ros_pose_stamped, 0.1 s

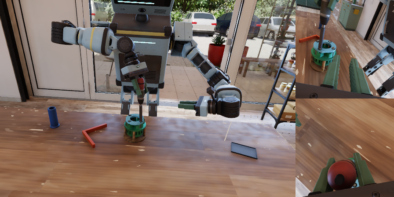R 504 36 264, 33 38 -86, 76 -65 0, 32. L 492 220 204, -38 -90 -20, -93 38 3, 18. Base. Camera 1282 64 609, -90 0 -44, -3 100 5
right_pose: {position: {x: 0.5042, y: 0.0358, z: 0.2642}, orientation: {x: -0.878, y: -0.401, z: -0.236, w: 0.110}}
right_gripper: {position: 0.0321}
left_pose: {position: {x: 0.4919, y: 0.2197, z: 0.2039}, orientation: {x: 0.440, y: -0.637, z: 0.343, w: 0.531}}
left_gripper: {position: 0.0185}
base: {forward: 0.0000, left: 0.0000, turn_left: 0.000}

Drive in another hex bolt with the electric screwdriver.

right_pose: {position: {x: 0.5045, y: 0.0359, z: 0.2603}, orientation: {x: -0.878, y: -0.401, z: -0.235, w: 0.111}}
right_gripper: {position: 0.0008}
left_pose: {position: {x: 0.4922, y: 0.2196, z: 0.2037}, orientation: {x: 0.440, y: -0.637, z: 0.343, w: 0.532}}
